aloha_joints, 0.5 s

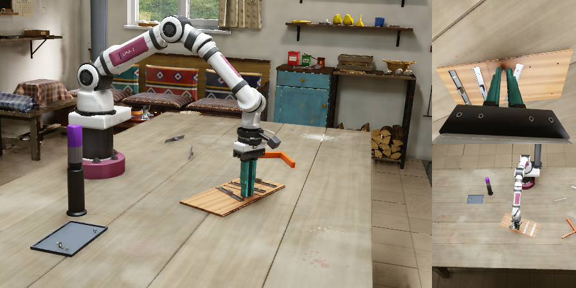R joints 8 55 78 -14 54 -169, 485 -64 784, 1 1 -100, -56 -83 -1, 12. Camera 752 -1339 1242, -26 93 -25, 96 28 4
[0.136, 0.962, 1.364, -0.240, 0.944, -2.942, 0.15]

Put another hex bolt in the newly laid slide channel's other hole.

[0.131, 0.960, 1.368, -0.246, 0.937, -2.317, 0.15]
